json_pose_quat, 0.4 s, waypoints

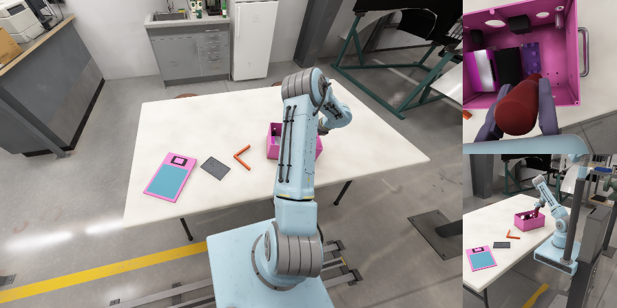R 530 -411 955, 45 -10 -89, -29 -96 -4, 34. Base. Camera 13 166 1567, 61 -16 -78, -25 -97 0
{"arm": {"position": [0.530, -0.411, 0.955], "rotation": [0.014, 0.961, -0.149, 0.234], "gripper": 0.034}, "base": [0.000, 0.000, 0.000]}

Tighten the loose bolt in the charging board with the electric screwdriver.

{"arm": {"position": [0.529, -0.412, 0.959], "rotation": [0.018, 0.961, -0.148, 0.232], "gripper": 0.000}}
